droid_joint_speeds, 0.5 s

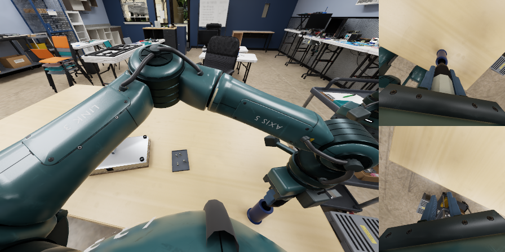R joints 91 70 -78 99 -88 103 -101, 440 -388 224, 0 0 -100, 76 65 0, 26. L joints 107 -20 -99 87 -73 77 122, 273 -185 168, 0 0 -100, 32 -95 0, 33. Torso joints 344. Base. Head 10 41. Camera 112 15 520, 74 13 -66, 17 -98 0

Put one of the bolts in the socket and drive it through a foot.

[-0.01, -0.01, 0.00, 0.03, 0.00, -0.01, 0.01, 0.77, 0.22, 0.19, 0.25, 0.07, 0.19, 0.23, 0.02, 1.00, 0.000, 0.000, 0.000, 0.000, 0.00, 0.00]
